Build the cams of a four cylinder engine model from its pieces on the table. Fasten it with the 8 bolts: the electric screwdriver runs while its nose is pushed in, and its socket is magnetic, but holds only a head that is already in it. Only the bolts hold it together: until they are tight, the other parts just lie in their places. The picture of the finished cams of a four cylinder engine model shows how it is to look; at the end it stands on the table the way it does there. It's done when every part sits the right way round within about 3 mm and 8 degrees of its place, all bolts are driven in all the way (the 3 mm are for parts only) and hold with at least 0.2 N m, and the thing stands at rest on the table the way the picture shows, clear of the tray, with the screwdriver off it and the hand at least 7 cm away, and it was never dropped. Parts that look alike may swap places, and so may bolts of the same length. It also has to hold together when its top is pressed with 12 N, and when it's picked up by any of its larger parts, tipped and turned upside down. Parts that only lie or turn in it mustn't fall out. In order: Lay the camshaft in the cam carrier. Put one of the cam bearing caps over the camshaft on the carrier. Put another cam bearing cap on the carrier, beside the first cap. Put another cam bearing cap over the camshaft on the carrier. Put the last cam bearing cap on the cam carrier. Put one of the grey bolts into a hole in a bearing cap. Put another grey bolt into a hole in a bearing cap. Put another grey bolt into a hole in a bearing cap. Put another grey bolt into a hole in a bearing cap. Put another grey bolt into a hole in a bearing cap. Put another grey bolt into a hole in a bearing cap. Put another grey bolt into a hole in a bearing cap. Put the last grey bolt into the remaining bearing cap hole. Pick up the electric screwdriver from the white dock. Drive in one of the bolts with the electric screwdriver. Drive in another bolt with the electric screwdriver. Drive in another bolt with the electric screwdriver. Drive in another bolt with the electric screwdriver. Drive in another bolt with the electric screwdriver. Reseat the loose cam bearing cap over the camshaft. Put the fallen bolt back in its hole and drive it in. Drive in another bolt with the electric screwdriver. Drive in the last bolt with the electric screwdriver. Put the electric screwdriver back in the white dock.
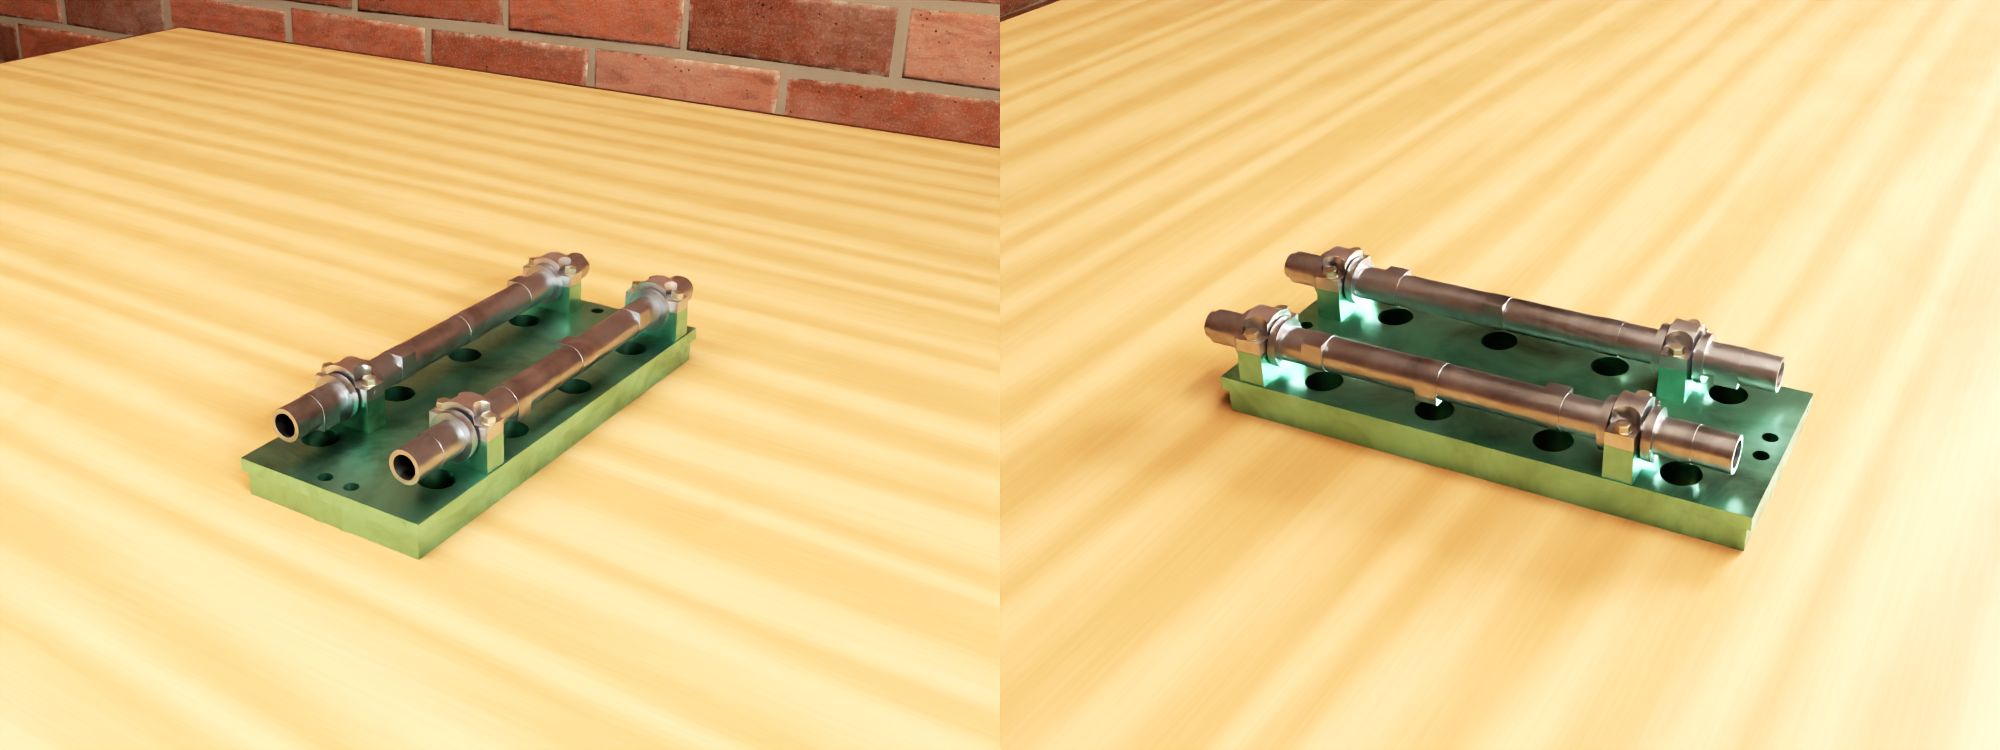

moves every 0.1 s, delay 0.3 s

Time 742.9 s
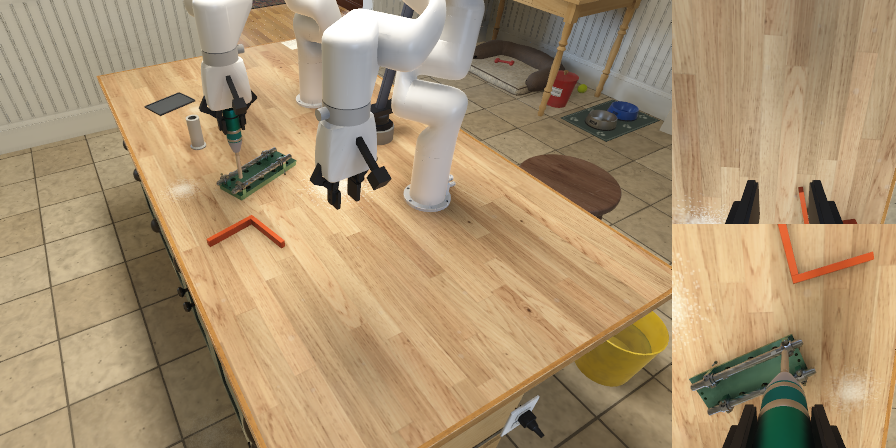C542 R442646497501600502411502454037e461574600 L507635414500600500417500445034e567559502

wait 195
R499499501500503500500
R497499502500507500500
R495499504500511500500
R493499505500515501500
R492498506500517501500
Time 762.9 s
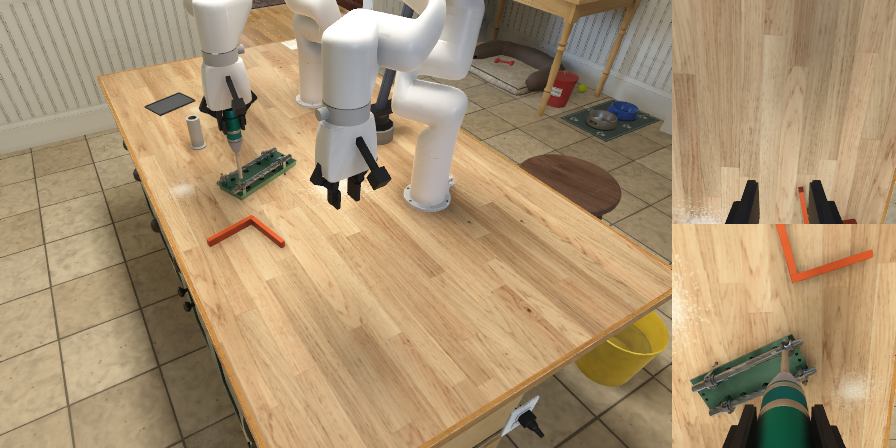C542 R442646497501600502410502457037e461574600 L507635414500600500417500445034e567559502

R492499506500517500500
R492499507500517500500
R491499507500517500500
R492498505499517500500
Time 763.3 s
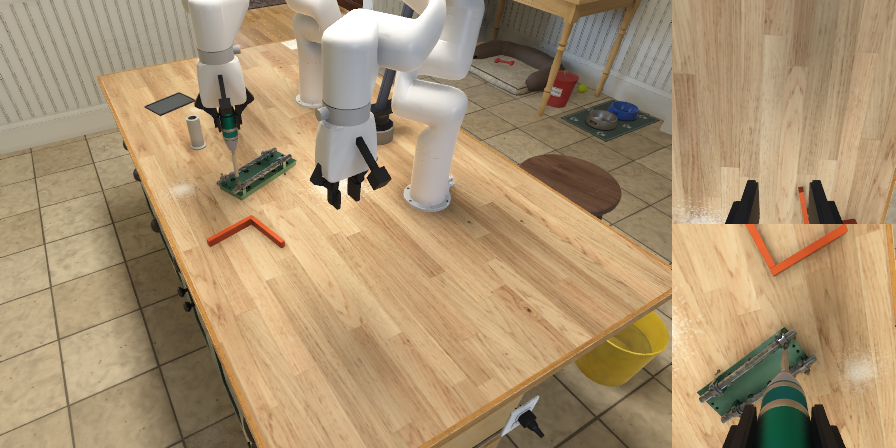C542 R440646499500600502403501476037e462573602 L507635414500600500417500445034e567559502

R492500506500518500500
R491500507500518500500
R493498506500517500500
R493499507500517500500
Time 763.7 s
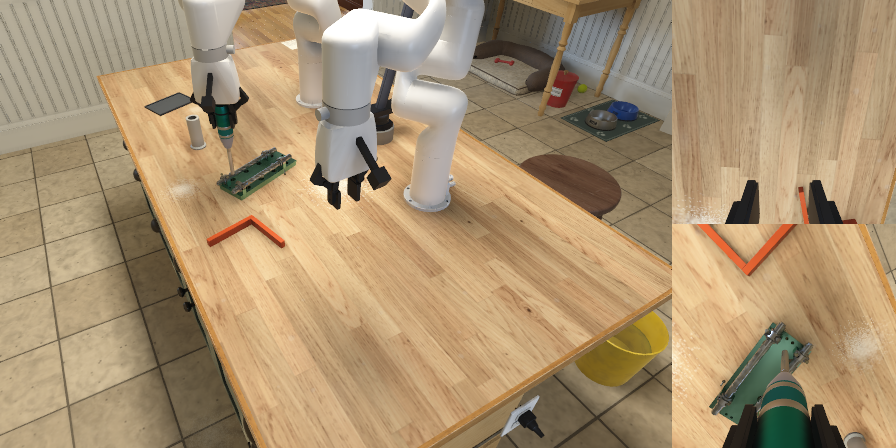C542 R436646502501600502400501506037e462572604 L507635414500600500417500445034e567559502

R492500507500517500500
R491498506500517500500
R492498506500517500500
R492499506500517500500
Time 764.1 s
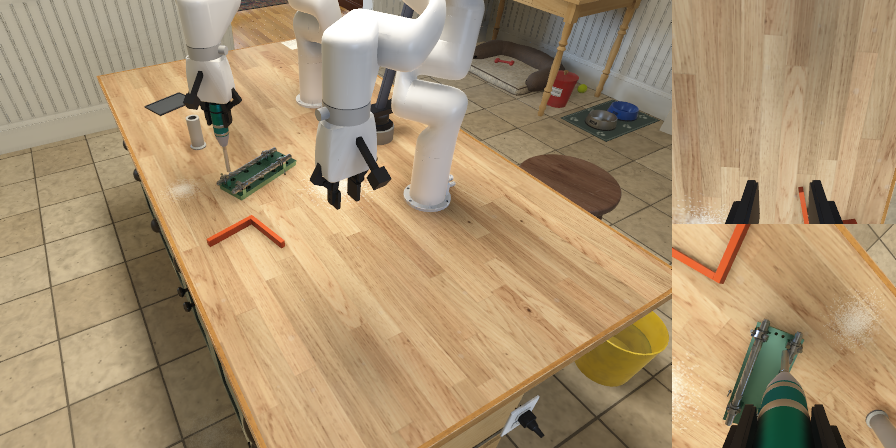C542 R433646505501600502404501529037e463570605 L507635414500600500417500445034e567559502

R493499505500515500500
R495499504500511500500
R498499502500507500500
hold
